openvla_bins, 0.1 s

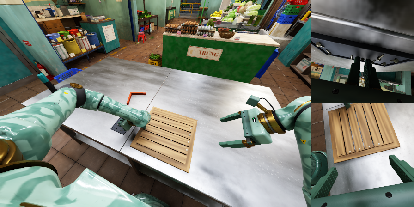R 272 109 410, -54 39 75, 42 -64 64, 110. L -214 115 648, -72 20 67, -41 65 -64, 10. Base. Head 23 46. Camera 562, 0 -70 -72

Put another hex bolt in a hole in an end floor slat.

128 128 128 128 128 128 254 128 128 128 128 128 128 24 128 128 128 128 128
